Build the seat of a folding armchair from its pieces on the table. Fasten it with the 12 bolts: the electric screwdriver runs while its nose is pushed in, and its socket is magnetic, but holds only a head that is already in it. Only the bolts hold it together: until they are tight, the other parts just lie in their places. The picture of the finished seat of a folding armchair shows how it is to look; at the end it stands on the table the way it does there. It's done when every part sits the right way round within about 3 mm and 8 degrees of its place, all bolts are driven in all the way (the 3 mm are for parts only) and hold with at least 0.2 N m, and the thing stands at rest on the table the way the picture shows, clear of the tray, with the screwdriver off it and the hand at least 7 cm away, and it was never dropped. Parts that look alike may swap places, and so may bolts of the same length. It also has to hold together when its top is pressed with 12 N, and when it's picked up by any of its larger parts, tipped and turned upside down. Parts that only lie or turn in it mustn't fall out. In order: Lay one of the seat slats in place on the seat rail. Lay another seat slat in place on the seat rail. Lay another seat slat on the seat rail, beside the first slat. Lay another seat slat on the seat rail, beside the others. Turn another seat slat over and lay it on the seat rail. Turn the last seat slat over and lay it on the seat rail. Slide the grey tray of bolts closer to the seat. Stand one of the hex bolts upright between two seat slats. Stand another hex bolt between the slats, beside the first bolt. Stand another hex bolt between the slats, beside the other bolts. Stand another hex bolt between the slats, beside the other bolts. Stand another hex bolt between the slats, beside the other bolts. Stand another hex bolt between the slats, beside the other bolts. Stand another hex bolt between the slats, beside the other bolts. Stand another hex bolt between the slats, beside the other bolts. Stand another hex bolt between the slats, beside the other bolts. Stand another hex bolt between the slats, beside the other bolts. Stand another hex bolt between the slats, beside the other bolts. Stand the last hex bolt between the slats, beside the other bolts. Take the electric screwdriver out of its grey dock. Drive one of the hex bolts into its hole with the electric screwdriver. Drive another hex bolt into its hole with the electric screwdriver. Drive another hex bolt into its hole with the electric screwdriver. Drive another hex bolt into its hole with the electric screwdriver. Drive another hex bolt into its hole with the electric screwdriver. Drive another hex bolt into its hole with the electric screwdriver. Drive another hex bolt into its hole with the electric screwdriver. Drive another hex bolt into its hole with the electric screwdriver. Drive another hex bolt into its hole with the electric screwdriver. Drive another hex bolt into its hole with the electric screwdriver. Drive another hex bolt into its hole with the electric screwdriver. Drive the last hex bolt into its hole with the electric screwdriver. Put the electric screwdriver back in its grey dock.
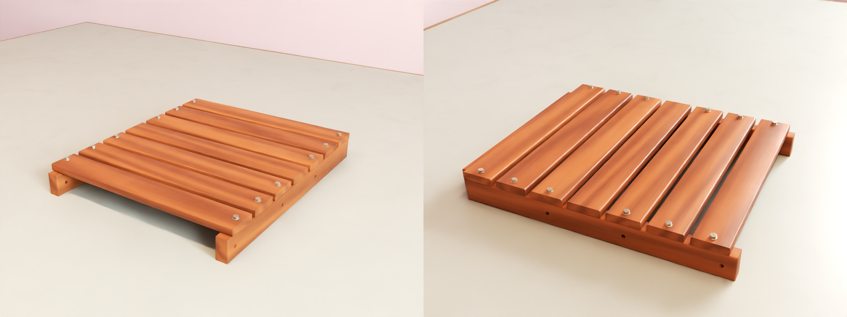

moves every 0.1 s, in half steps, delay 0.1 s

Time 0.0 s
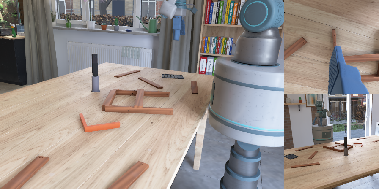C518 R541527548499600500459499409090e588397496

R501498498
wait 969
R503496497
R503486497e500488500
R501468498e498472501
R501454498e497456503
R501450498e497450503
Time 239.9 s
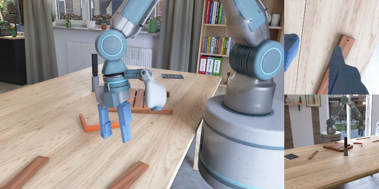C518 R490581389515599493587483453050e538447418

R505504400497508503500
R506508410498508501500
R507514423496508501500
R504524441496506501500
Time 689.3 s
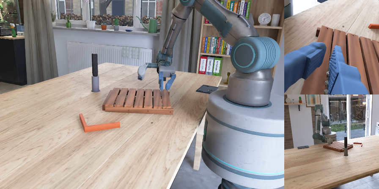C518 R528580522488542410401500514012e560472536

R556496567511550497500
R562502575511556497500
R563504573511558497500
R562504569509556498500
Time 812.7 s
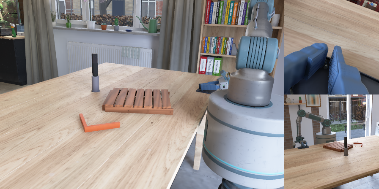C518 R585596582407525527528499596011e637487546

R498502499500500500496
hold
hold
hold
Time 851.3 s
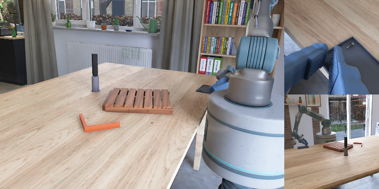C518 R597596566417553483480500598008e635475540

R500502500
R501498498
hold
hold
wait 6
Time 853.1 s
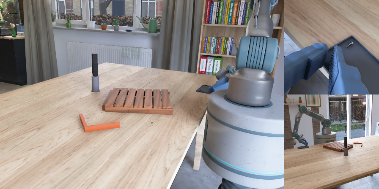C518 R597596567416553487485500599008e636475540

R496498505500530500500
R496498505500532500500
R496498507500532500500
R495498509501532498500
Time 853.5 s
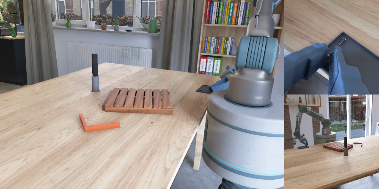C518 R596596569415553506508501600008e638472537

R497498510502534499500
R498498508502534501500
R500498506500534500500
R500498508500534500500
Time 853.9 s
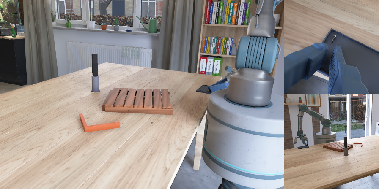C518 R596596571420554528533500594008e639469534

R500496508500534500500
R502498507500530500500
R503498505500526500500
R501498504500518500500
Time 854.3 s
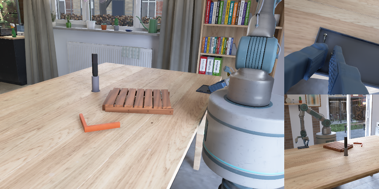C518 R597596572429554545554501584008e638467533

R499496502
R500492500
R499486498502502501500
R496484499505508504504
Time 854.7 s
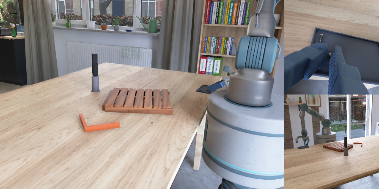C518 R597595573431554548557500582008e637466532

R496488507510514509500
R498494514513520514500
R498496516515524514500
R498494514517526515500
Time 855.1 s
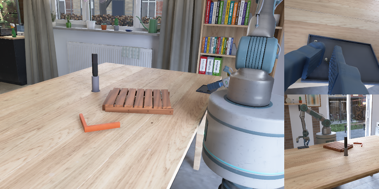C518 R596593576434544561568499573012e639471536

R498494514518526517500
R502494515518524517500
R503496513515522514500
R500498506510514509500
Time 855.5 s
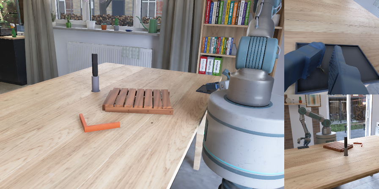C518 R596593579443529577580499560012e640481542

R499498502505506504500
hold
hold
hold
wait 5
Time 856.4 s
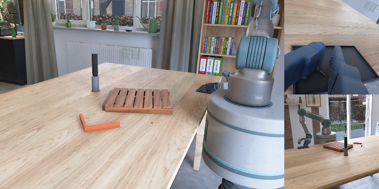C518 R596593579445526579582499558012e640484544

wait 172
R499498496500498500500
R497498495499492498503
R496498493497484495503
R496498491494476490503
R495498486492466485495
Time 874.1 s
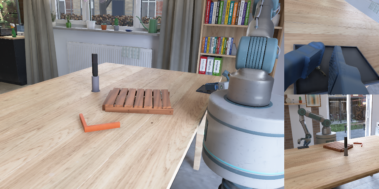C518 R595593578439529574576498564015e641480541

R496500484490456483500
R495500480488448482500
R496500478488444482500
R498498479490444483500
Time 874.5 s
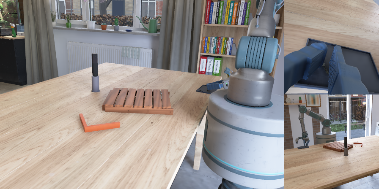C518 R594593575422541547550496586009e640472536

R497498481492446485500
R497498482493452488500
R498498485494460492500
R499498487495470495500
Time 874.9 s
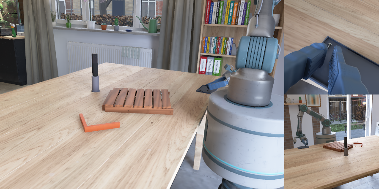C518 R594593572415551513514498599009e636470537

R499498489497482497500
R498498493499490498500
R499498496
hold
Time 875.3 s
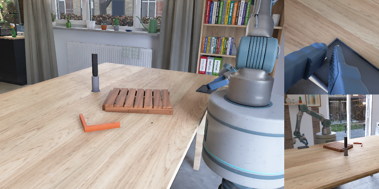C518 R593593571415553501501500600009e634470538

hold
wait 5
R501500498
R501504498
R501508498
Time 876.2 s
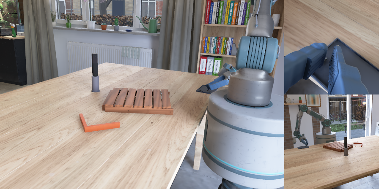C518 R593593570415553501501500600009e635471538

R498508499
R498504501
R499502504
R500500506
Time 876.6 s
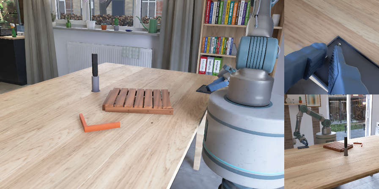C518 R593595571415553501501500600009e635472539

R500498506
R501498504
hold
R501494498
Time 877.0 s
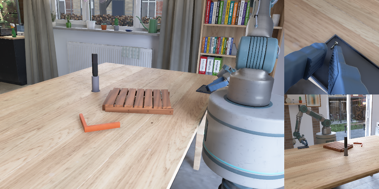C518 R593596572415553501501500600009e634473539

R499488498499502504503
R496484505502504517500
R492486512502508530500
R489490516503510540500
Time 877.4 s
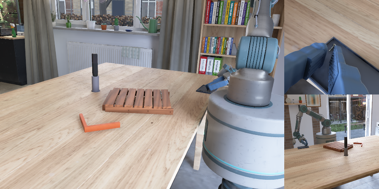C518 R593593573411546503504500600011e637476541

R489490518503512542500
R495494511503508528500
hold
hold
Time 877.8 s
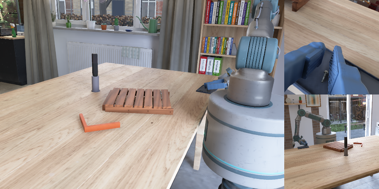C518 R591592577404525510510499600012e641486544

hold
hold
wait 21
R501498498499502502500
R500496500499504502500
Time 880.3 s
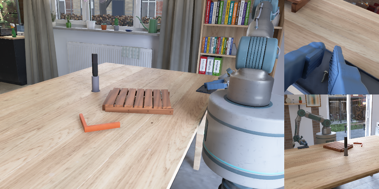C518 R591592576404524510510499599012e641486544

R500496500497508503500
R502498501496510505500
R504498501496512507500
R504498501496514507500
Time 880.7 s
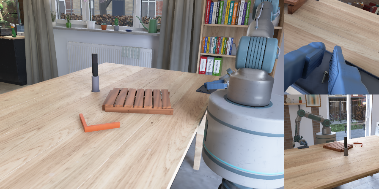C518 R591592577404522515516502599012e643487544

R504498501496514505500
R502498501496510505500
R500496500499506504500
hold
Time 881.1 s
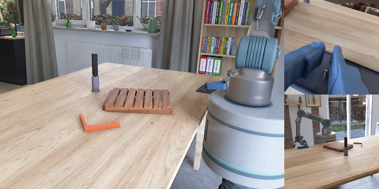C518 R592592577404518523525506597012e644488544

R501498498
hold
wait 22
R501498498500500500497
R500500500
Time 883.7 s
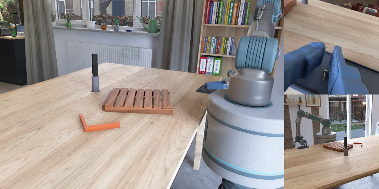C518 R592592578405518524525505597011e645488544

R500504500
R500504500
R500504500
R501504498
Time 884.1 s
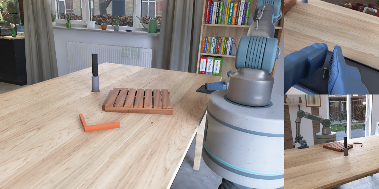C518 R592594578405518524525505597008e645490544

R501506498
R501506498
R501506498
R499506498
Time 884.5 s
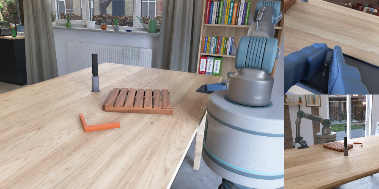C518 R592595578405518524525506597008e645491545

R499506498
R501498498
hold
hold
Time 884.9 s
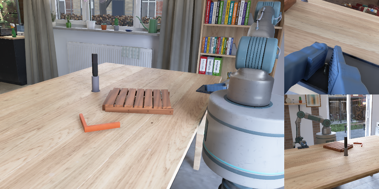C518 R592595578405518524525505597008e645492545

R499498498
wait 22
R501496498
R498498499
R498502499
R499506498
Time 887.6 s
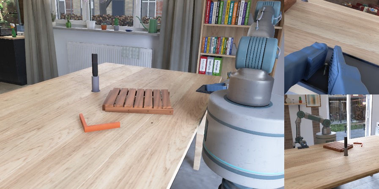C518 R592596578405518524525506597008e645492545

R501498498
hold
hold
hold
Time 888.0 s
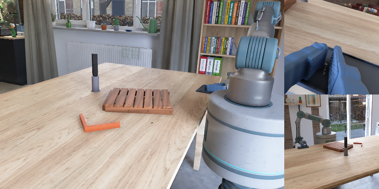C518 R592596578405518524525505597008e645492545

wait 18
R501498498500500500503
R501500498500500500503
R501502498500500500503
R501502498500500500496
hold
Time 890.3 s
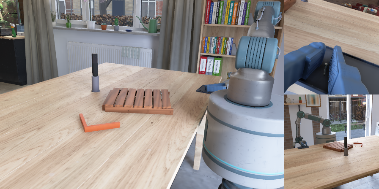C518 R592596578404517524525505597011e645492545

hold
hold
hold
hold
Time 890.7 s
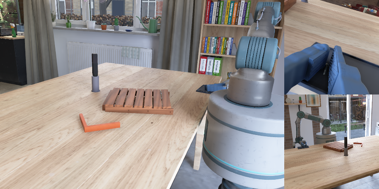C518 R592596578404517524525505597006e645492545

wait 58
R500494500
R500484500
R499468496
R496458491501498498500
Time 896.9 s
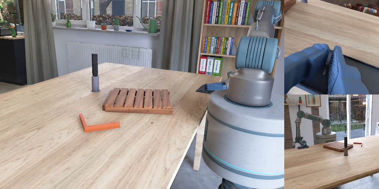C518 R592592578404518524525506597006e645489544

R486454484501492496500
R474454474502484492500
R458462457505472489500
R442472439506462487500
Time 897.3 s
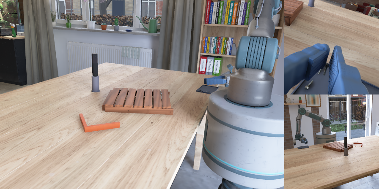C518 R587583572403523513514503599006e638478541

R433486428509452484500
R429494418509446482500
R429498418509446484500
R433500419508446488500
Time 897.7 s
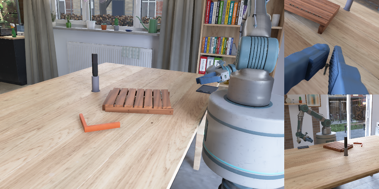C518 R571582556409535479477497597006e623469541

R434500422505446489500
R431498425505446489500
R431496421505444491500
R430496416504442495500
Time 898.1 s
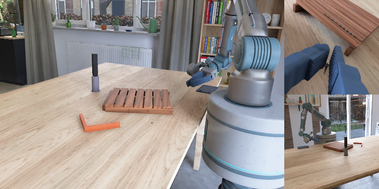C518 R556582539427543446439497580006e602465541

R430496416501442496500
R431496421499442496500
R434494422497444497500
R436494422496446499500
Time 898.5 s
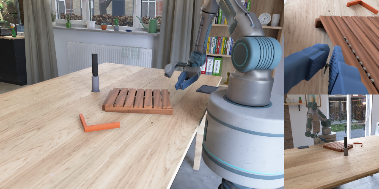C518 R540581522459545421411500546006e578465537

R440496425496448501500
R443498428493452502500
R451504437491458502500
R460510450492464500500
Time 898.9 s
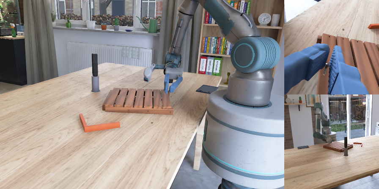C518 R528582506491541409401500510006e556470531

R470514465494474500500
R482516476498486501500
R493514488499494502500
R499508496
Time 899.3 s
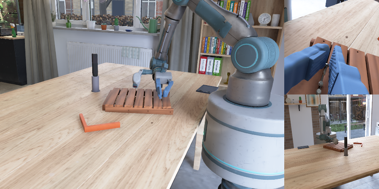C518 R523585501504538408400500496006e547475529

R501504498
hold
hold
hold
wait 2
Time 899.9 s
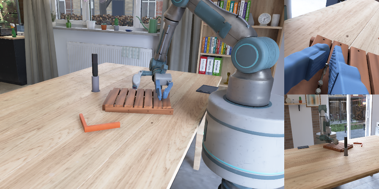C518 R523586501504538408400500496006e546476529

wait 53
R501500496
R501504496
R501506496
R501506498
hold
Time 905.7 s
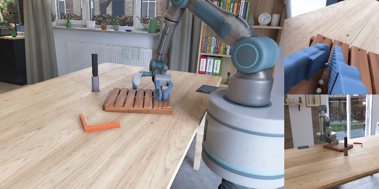C518 R523587501504538408400500496006e546477529

R501500498500500500503
hold
R501498498
R501494498
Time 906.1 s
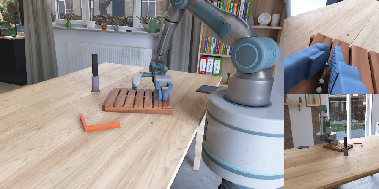C518 R523588501504538407400500496006e546477530

R501490498
R501488496
R501488496500500500516
hold
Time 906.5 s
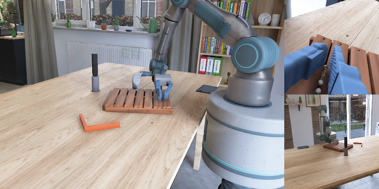C518 R523586501504538408400500496018e546476529

hold
hold
hold
hold
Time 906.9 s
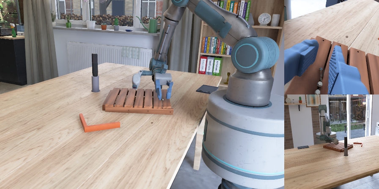C518 R523586501504538408400500496022e546476529

hold
hold
hold
hold
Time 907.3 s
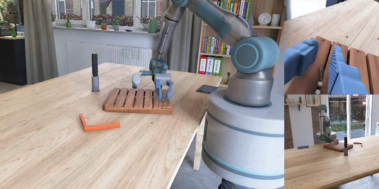C518 R523586501504538407400500496022e546476529

hold
hold
hold
hold
hold
